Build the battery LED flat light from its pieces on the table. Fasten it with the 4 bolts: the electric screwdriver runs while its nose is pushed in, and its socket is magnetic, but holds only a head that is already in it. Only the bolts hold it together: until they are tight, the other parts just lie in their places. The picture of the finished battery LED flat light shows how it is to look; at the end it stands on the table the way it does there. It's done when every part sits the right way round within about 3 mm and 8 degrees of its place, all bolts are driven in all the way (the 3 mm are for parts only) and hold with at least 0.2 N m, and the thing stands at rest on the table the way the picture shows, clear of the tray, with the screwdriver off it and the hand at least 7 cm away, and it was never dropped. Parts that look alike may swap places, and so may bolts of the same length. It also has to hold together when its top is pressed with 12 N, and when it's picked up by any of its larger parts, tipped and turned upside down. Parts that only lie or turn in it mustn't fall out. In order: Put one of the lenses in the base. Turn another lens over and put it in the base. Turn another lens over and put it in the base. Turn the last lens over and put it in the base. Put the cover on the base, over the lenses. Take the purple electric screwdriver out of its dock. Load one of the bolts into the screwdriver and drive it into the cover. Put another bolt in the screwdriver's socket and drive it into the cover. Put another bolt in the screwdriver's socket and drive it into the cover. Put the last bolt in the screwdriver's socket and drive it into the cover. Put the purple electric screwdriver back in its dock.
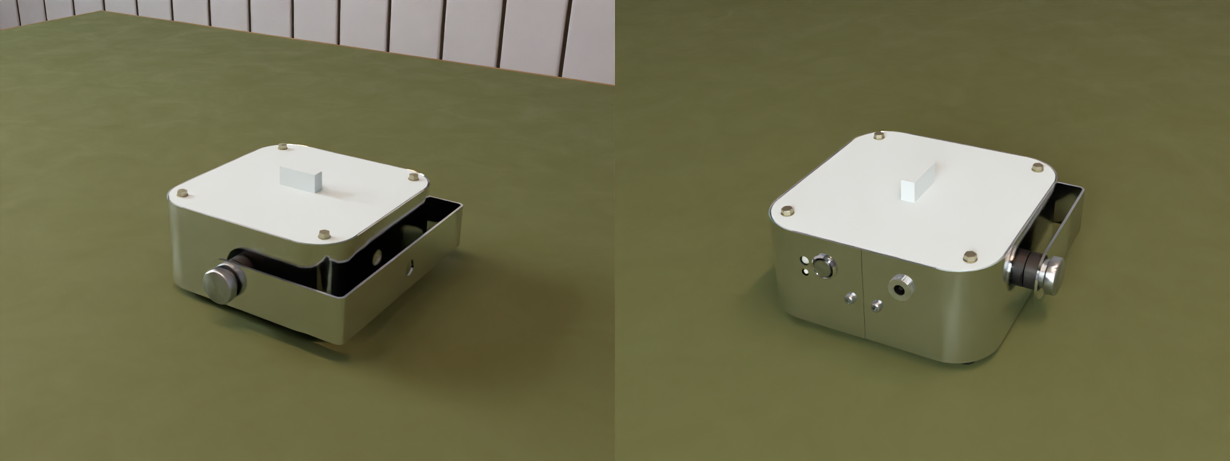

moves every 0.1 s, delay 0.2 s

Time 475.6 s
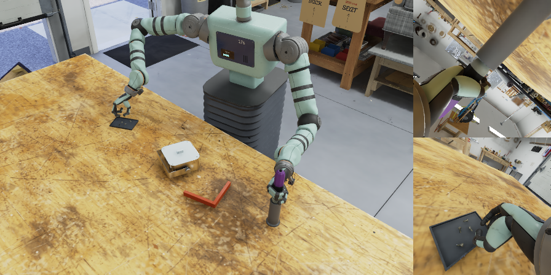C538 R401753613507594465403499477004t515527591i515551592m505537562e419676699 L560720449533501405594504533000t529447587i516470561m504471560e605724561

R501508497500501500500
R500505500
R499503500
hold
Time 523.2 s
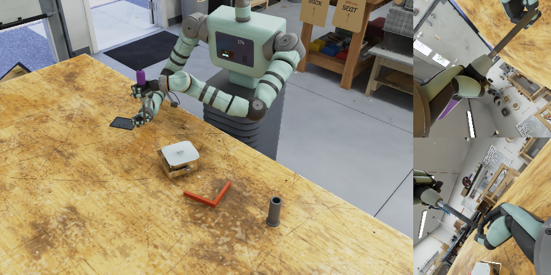C538 R439719558556473422418496442000t515533590i516544592m506537559e454730676 L428683551424505436564500423000t530446586i516470560m504471559e546695545

L502499501
L502497501
L502495500
L502492500m501491487
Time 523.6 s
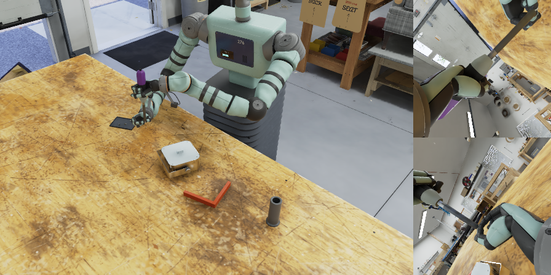C538 R439719558556473422418496442000t514533590i516543591m506537559e454730676 L428683551423506436564500423000t530446586i516470560m504471559e546695545

L502491500t499491494
L502493501
Ri500499500
hold
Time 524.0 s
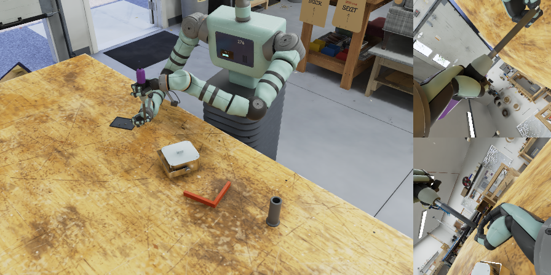C538 R439719558556473422418496442000t514533590i516543591m506537559e454730676 L428681551423506436564500423000t530446586i516470560m505471559e546694544

Lm500491487
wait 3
Lm499491487
hold
hold
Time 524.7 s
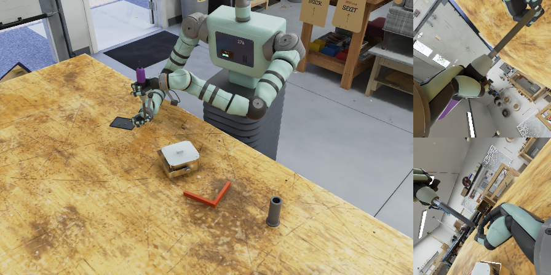C538 R439719558556473422418496442000t514533590i516542591m506537559e454730676 L428681551423506436564500423000t530446586i517470560m505471559e546693544

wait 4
Lt498490494
hold
Lm500491487
hold
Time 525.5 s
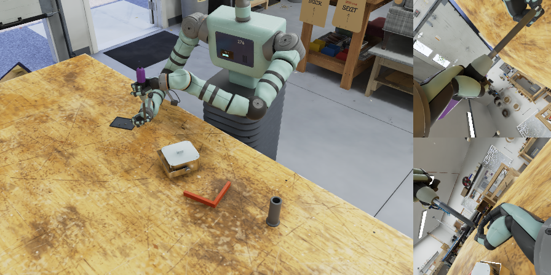C538 R439719558556473422418496442000t514533590i516542591m506537559e454730676 L428681551423506436564500423000t530446586i517470560m504471559e546693544

hold
hold
hold
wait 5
Lm501491487
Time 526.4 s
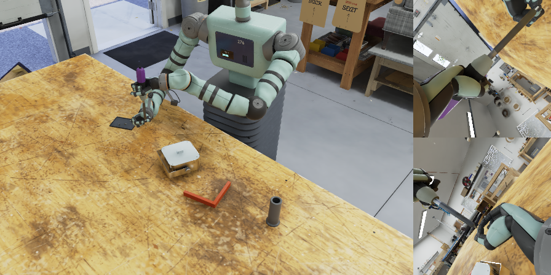C538 R439719558556473422418496442000t514533590i516542591m506537559e454730676 L428681551423506436564500423000t530446587i516470560m504471559e546693544

Lt498490493
hold
hold
Lm500491487
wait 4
Lm499491487
hold
hold
hold
